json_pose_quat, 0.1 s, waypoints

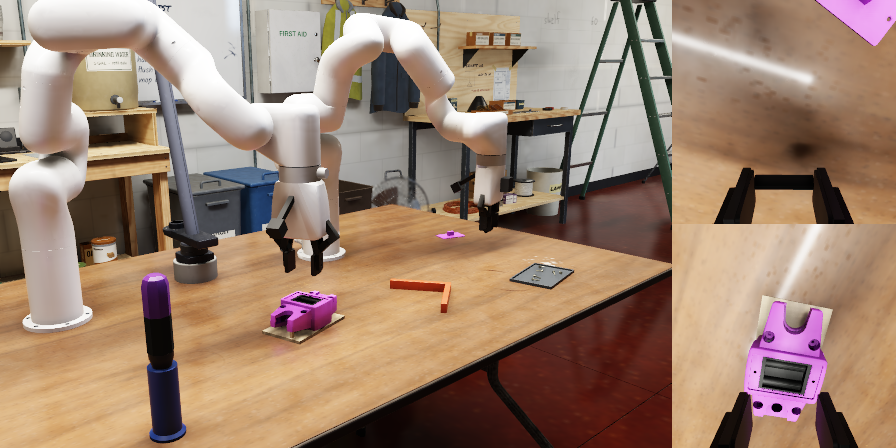R 408 12 131, 1 0 -100, -89 -45 0, 46. L 305 705 75, 0 1 -100, -27 96 0, 42. Camera 1303 -649 472, -75 62 -24, 64 77 -2
{"right": {"position": [0.408, 0.012, 0.131], "rotation": [0.001, -0.851, 0.525, -0.002], "gripper": 0.046}, "left": {"position": [0.305, 0.705, 0.075], "rotation": [0.003, -0.138, 0.990, 0.003], "gripper": 0.042}}

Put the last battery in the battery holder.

{"right": {"position": [0.429, -0.032, 0.179], "rotation": [-0.001, -0.925, 0.380, 0.001], "gripper": 0.050}, "left": {"position": [0.313, 0.639, 0.090], "rotation": [-0.002, -0.024, 1.000, 0.002], "gripper": 0.032}}
